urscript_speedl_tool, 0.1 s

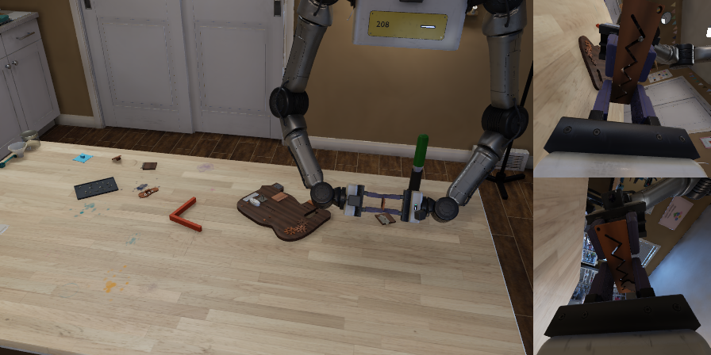R 337 856 1205, 97 1 -22, 12 -86 50, 31. L 365 878 1236, -97 1 22, 11 -85 51, 32. Base. Camera 1780, 0 53 85, 100 0 0

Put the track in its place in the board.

speedl(in_tool([0.000, 0.000, 0.000, 0.00, 0.00, 0.00]), a=5) # right
rq_move(255) # right
speedl(in_tool([0.000, 0.000, 0.000, 0.00, 0.00, 0.00]), a=5) # left
rq_move(140) # left
set_base([0.000, 0.000, 0.00])
